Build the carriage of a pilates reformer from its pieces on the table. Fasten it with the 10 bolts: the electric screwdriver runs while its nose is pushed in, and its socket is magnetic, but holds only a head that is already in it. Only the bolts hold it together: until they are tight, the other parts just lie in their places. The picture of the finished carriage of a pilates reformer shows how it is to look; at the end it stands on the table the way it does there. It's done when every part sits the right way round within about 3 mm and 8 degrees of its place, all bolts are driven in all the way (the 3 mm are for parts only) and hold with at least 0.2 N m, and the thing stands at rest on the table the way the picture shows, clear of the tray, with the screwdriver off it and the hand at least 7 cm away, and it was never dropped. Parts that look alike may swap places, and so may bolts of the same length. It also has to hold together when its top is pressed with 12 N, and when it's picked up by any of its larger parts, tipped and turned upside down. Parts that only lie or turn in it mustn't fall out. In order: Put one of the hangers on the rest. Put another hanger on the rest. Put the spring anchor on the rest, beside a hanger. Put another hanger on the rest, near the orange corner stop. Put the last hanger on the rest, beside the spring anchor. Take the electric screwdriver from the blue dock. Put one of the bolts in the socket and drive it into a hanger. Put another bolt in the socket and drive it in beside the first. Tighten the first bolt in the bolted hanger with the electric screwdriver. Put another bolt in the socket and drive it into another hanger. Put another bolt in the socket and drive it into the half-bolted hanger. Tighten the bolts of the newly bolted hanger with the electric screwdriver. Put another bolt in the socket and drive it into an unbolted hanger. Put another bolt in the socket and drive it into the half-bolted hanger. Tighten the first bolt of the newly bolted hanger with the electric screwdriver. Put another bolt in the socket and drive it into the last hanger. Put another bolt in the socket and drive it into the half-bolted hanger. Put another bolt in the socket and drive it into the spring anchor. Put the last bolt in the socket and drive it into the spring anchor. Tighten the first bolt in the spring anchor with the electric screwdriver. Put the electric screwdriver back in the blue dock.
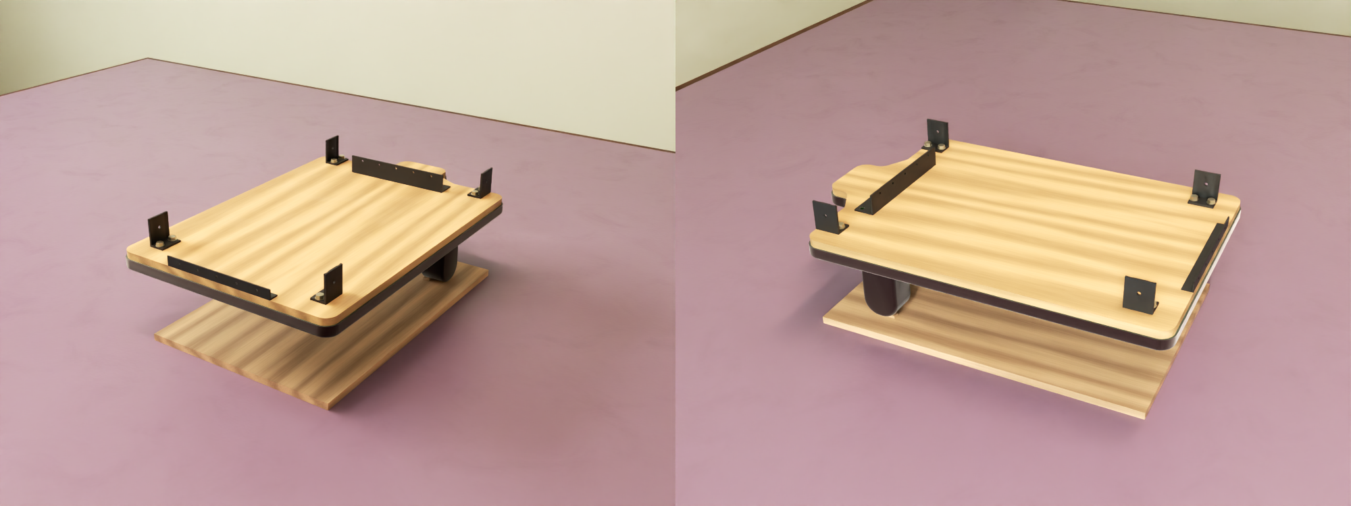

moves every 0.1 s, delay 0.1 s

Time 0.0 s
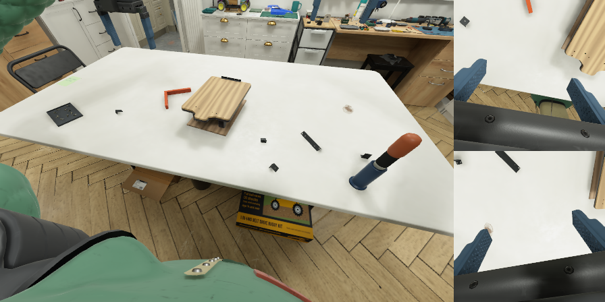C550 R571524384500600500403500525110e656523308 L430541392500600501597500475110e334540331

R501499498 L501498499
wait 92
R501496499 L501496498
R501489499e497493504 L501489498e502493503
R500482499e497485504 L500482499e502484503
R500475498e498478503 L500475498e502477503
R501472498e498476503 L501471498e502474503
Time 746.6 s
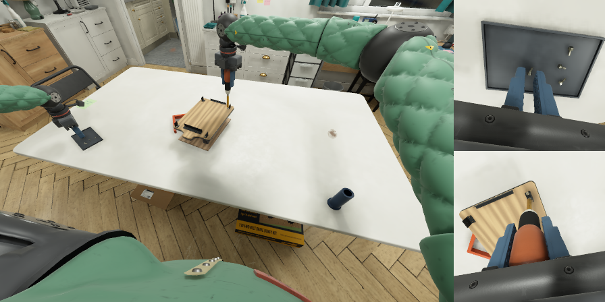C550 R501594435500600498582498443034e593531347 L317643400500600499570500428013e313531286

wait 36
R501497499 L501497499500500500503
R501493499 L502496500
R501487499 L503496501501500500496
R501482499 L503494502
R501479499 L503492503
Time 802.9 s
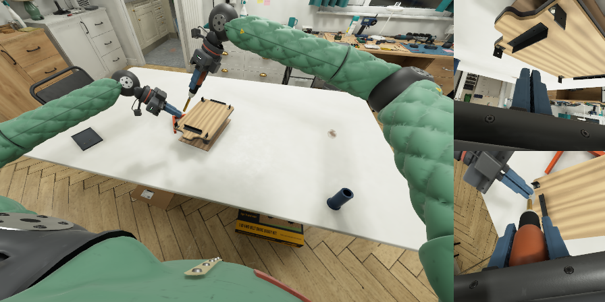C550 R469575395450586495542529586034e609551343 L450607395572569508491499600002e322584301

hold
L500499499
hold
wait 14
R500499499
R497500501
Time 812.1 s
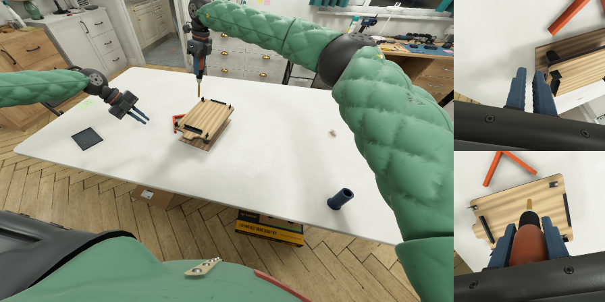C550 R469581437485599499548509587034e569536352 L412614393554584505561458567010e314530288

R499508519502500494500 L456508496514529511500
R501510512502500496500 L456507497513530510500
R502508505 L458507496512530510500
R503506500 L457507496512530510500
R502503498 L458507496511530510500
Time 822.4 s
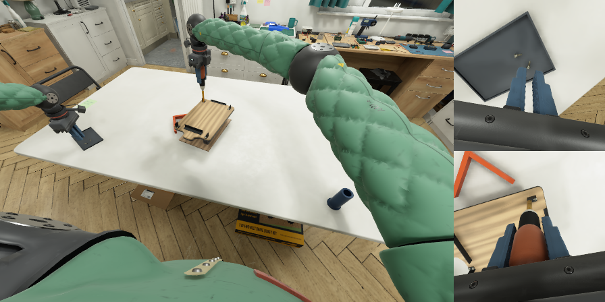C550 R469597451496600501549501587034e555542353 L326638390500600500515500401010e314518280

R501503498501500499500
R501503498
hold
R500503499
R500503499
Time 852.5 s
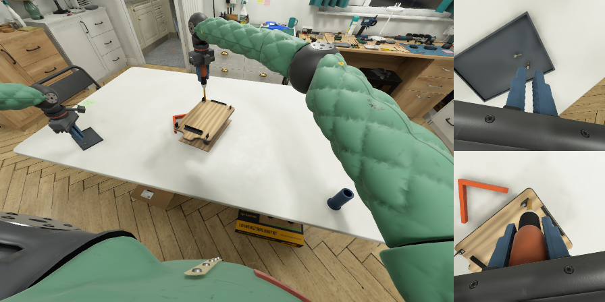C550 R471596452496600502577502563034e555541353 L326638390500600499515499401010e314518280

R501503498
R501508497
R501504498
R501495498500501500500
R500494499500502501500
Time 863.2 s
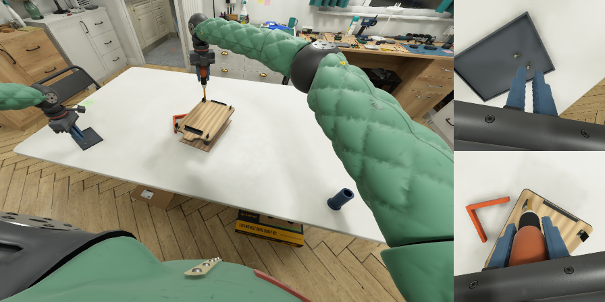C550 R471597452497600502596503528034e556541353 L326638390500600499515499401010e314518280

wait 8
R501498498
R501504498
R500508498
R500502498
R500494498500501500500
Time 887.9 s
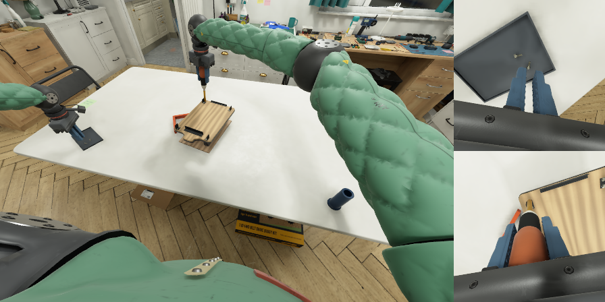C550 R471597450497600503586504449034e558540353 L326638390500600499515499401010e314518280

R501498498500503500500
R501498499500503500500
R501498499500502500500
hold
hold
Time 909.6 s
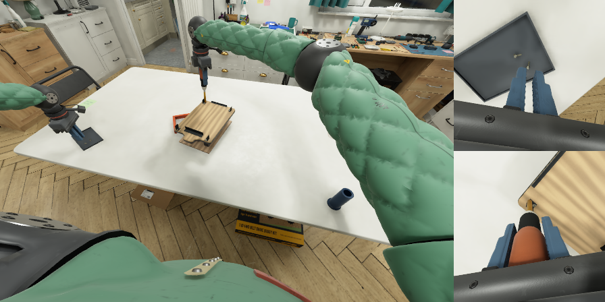C550 R472598449498600503546503411034e558540353 L326638390500600499515499401010e314518280

R501498499
R501495499
R501493499501499500500
R501493498501498500500
R501492498
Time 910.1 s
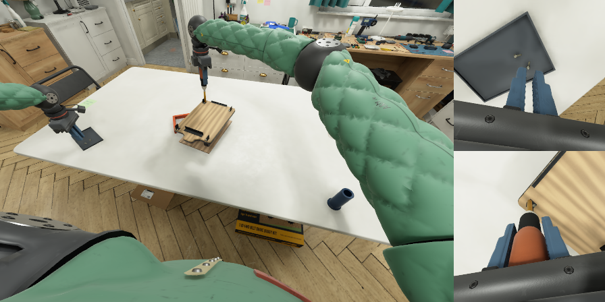C550 R472598449498600502547503412034e558539353 L326638390500600499515499401010e314518280

hold
R500495498
R500495498
R501495498
hold
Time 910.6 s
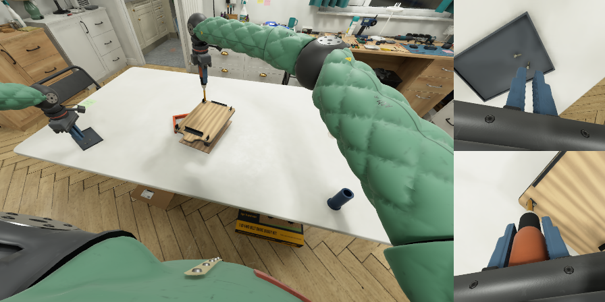C550 R471596449498600503548504412034e558538353 L326638390500600499515499401010e314518280

hold
hold
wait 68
R500497497
R499496495
R498496493
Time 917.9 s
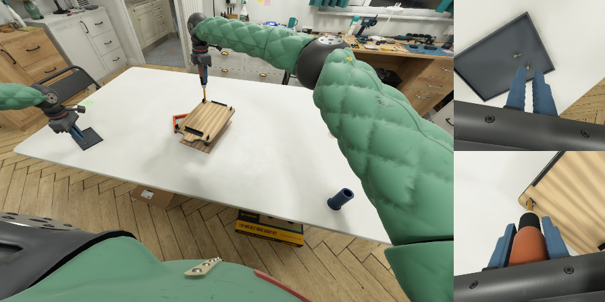C550 R471596449498600503548504412034e559538352 L326638390500600499515499401010e314518280

R498497492500501500500
R499498493
R500499495
R501500498500501501500
R501501499
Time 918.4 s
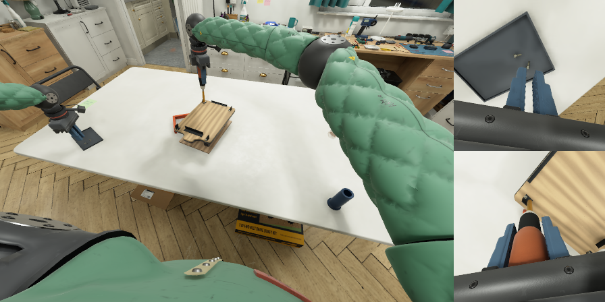C550 R470596446498600503547504412034e560538353 L326638390500600499515499401010e314518280

R501500498500501500500
R502499497
R502498498500501500500
hold
R500498499500501500500
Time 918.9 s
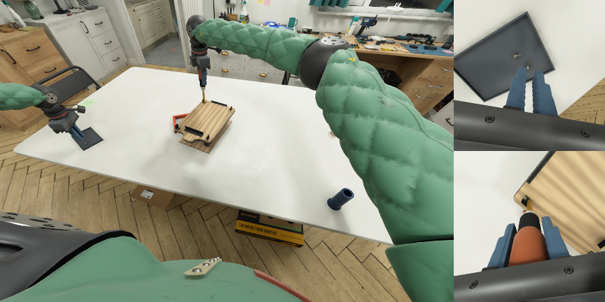C550 R470597446498600503546504411034e561538353 L326638390500600499515499401010e314518280

R500498499500501500500
R500498498500501500500
hold
R501501498500501500500
R502508498
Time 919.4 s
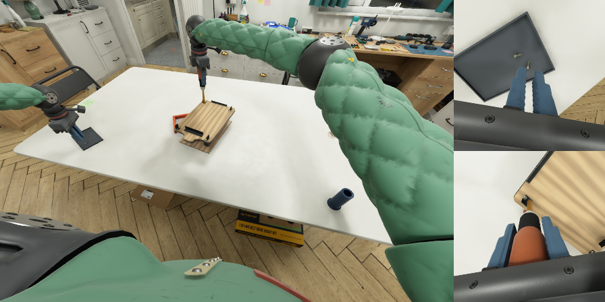C550 R470597447498600503544503410034e560538353 L326638390500600499515499401010e314518280

R502509498500501500500
R502501498
R501496498500501500500
R500496499
hold
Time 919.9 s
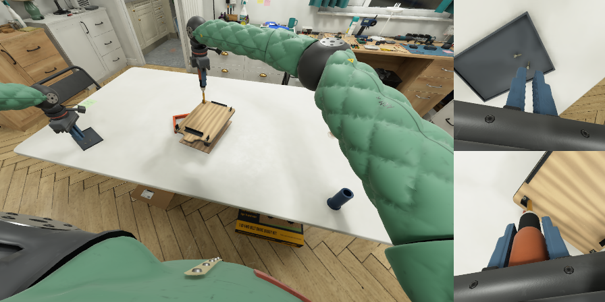C550 R470598447498600502543503410034e560539353 L326638390500600499515499401010e314518280

R501497498500501500500
R501498498
R501498499500501500500
hold
R501498498500501500500
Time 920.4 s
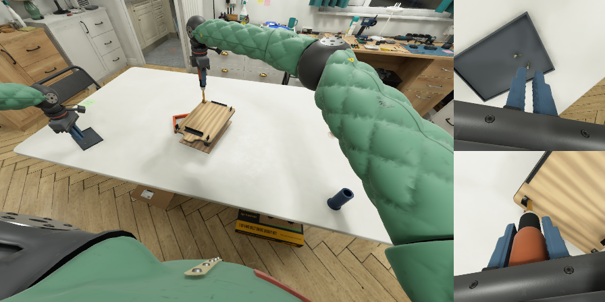C550 R470597447498600502541503409034e560539353 L326637390500600499515500401010e314518280

R501498498
hold
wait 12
R501498499
R501495499
R501495498501501500500
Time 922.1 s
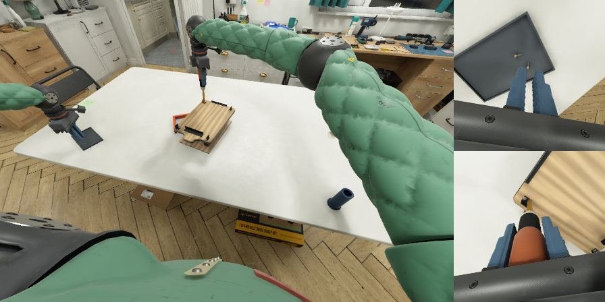C550 R470597447498600502541503409034e560539353 L326638390500600499515499401010e314518280

hold
R501498498500501500500
R501498499
R500498499500501500500
R500498498
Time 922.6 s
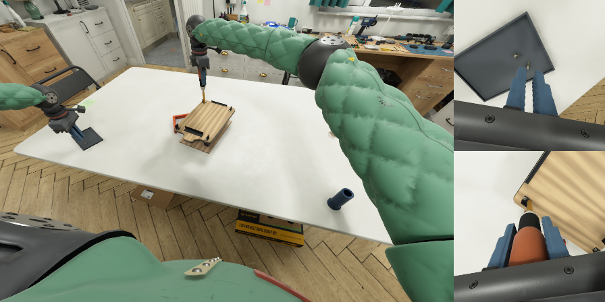C550 R470597446498600502539503408034e560538353 L326637390500600499515499401010e314518280

R501498497500501500500
R503497497
R503497498500501501500
R501498499
R500502499500501500500
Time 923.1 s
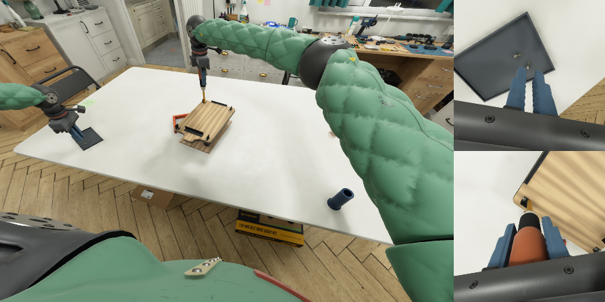C550 R471597446498600502538503408034e561538353 L326638390500600499515499401010e314518280

R500509498
R500508498500501500500
R501499498500501500500
R501495499
R501497499500501500500
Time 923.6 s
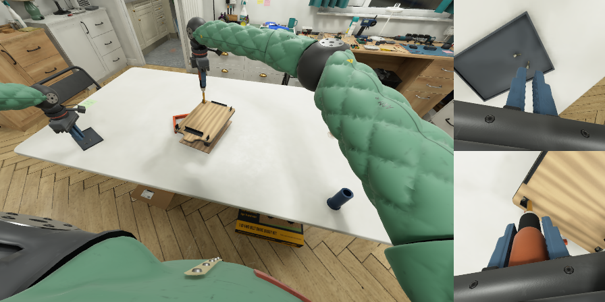C550 R470598447498600502536503407034e560539353 L326638390500600500515500401010e314518280

R501498499
hold
R501498498501501500500
hold
hold
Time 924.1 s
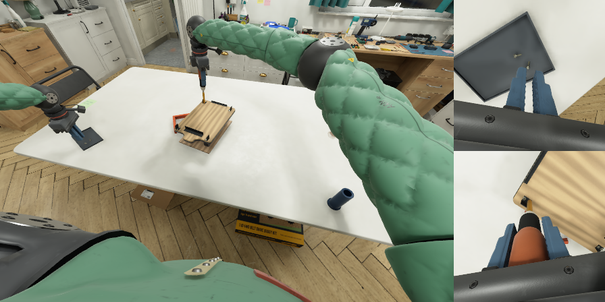C550 R470597446498600502535503406034e560539353 L326638390500600499515499401010e314518280

R501498499500501500500
hold
hold
hold
R501498498
hold
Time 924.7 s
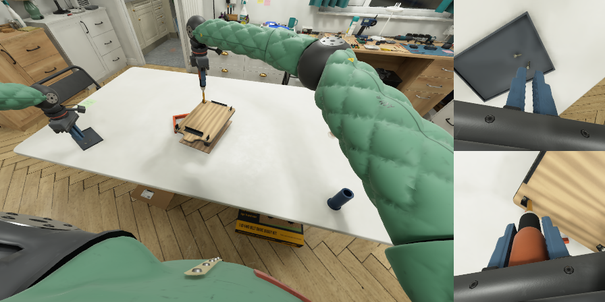C550 R470597446498600502534503406034e560539353 L326638390500600499515499401010e314518280

hold
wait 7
R501496499
R501494499500501500500
hold
R501497498
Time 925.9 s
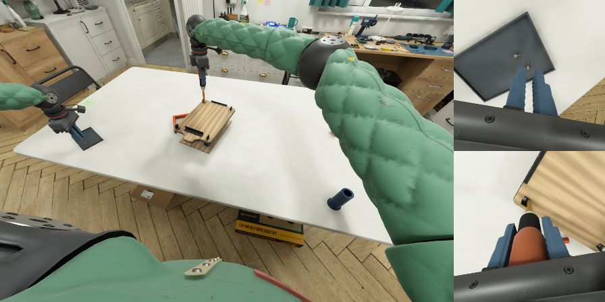C550 R471597446498600502533503406034e560538352 L326638390500600499515499401010e314518280

R501499497501501500500
R500499497
R501498498500501500500
R503498499
R502498500500501500500
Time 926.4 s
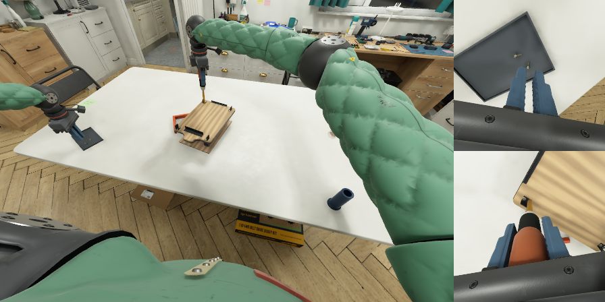C550 R470597446498600503532503405034e561538353 L326637390500600499515499401010e314518280

R500498500
R499497499500501500500
R501498497
R502504497
R502509498500501501500
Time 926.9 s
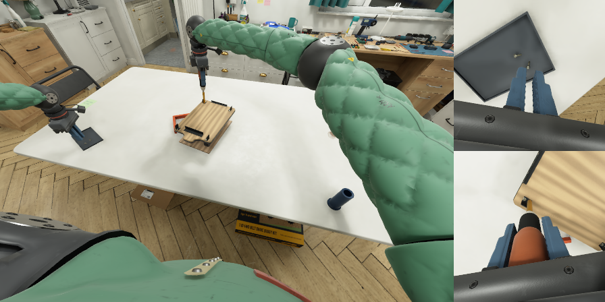C550 R470597446498600502530503405034e560538353 L326638390500600499515499401010e314518280

R502504499
R501496499500501500500
R499496499 L500499499
R499497499501501500500
hold
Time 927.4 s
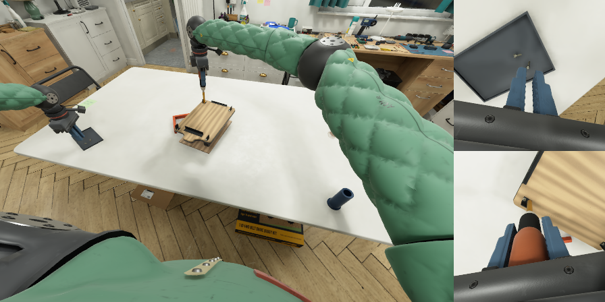C550 R470597447498600502529503404034e560539353 L326638390500600499515499401010e314518280

R502498498500501500500
hold
R501498498500501500500
hold
hold
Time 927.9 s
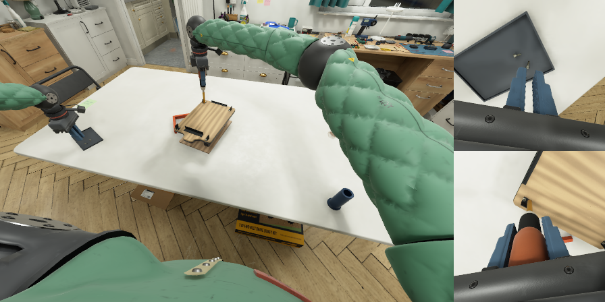C550 R471597446498600503527503404034e560538353 L326637390500600499515499401010e314518280

R501498499
hold
hold
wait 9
R501497498500501500500
R501495498
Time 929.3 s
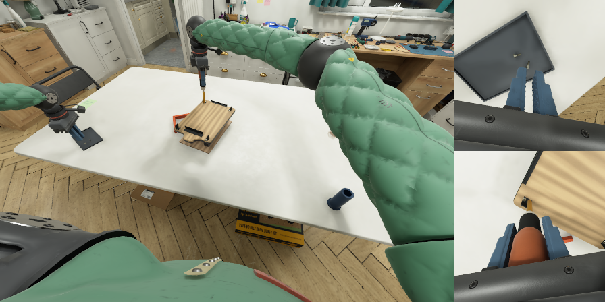C550 R471597446498600502527503404034e560538353 L326638390500600499515499401010e314518280

R500493498
R500495498
R501498498500501500500
R502499499
R502499499500501500500
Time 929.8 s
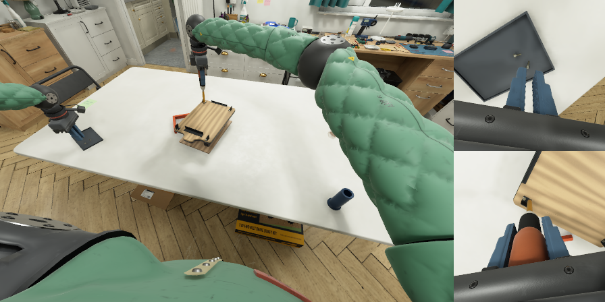C550 R470597446498600502526503403034e560538353 L326638390500600499515499401010e314517280

R500499499
R499498499501501500500
R499498497
R500498495500501501500
R502498497
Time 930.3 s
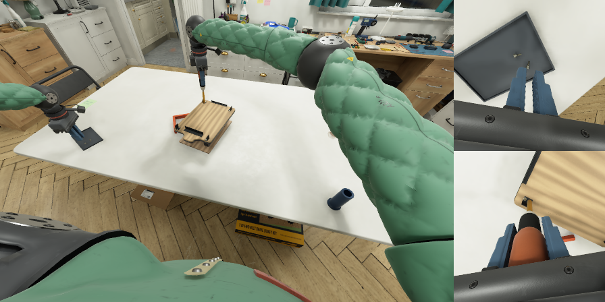C550 R470597446498600503524503403034e560538352 L326638390500600499515499401010e314518280

R502499499500501500500
R502505499500501500500
R501509498500501500500
R501501498
R501498498500500500500
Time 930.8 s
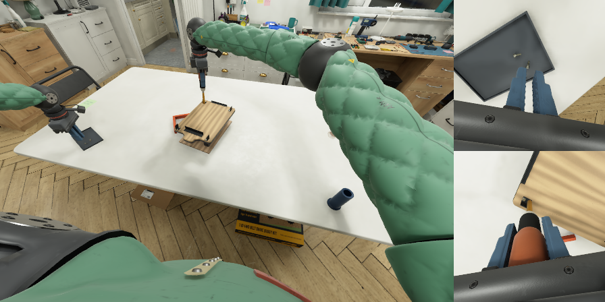C550 R470599446497600503523504403034e561539353 L326638390500600499515500401010e314518280

hold
hold
hold
hold
hold
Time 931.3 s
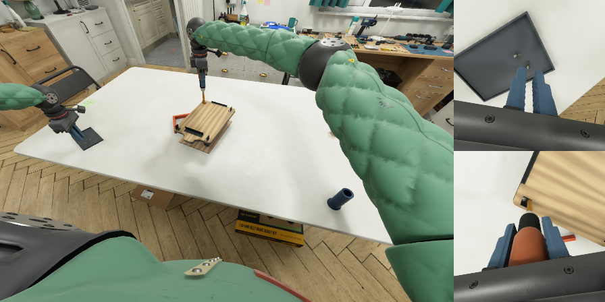C550 R470599446497600503523503403034e561539353 L326638390500600499515499401010e314518280

hold
R501498498
R501495498
R501493498
hold
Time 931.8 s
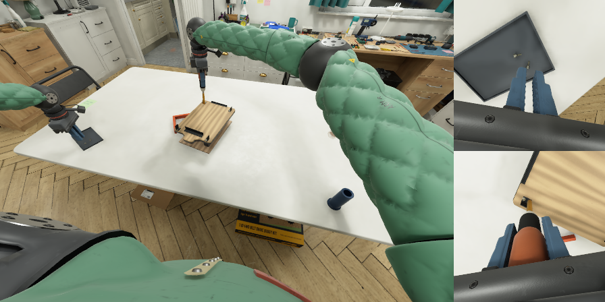C550 R470599446497600503523504403034e561539353 L326638390500600499515499401010e314518280

R501494498
hold
hold
hold
hold
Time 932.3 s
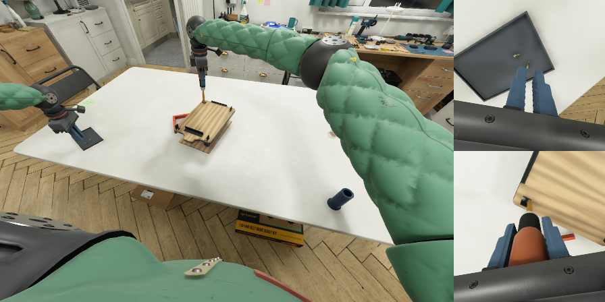C550 R470597446497600503523503403034e561538353 L326637390500600499515500401010e314517280

hold
hold
hold
hold
R501497499
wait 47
L500500498
L499506498500499500500
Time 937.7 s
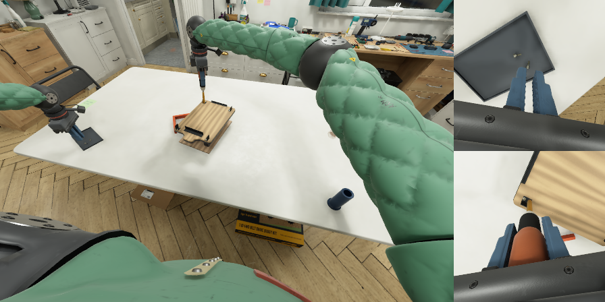C550 R470597446497600503523503403034e561538353 L326638390500600499515499401010e314518280

R501497498 L499511498
R501496498500499500500 L498513498500499500500
R502495498500498500500 L499512498501499500500
R502495498500500500500 L500510498501499500500
R501495498 L500507499
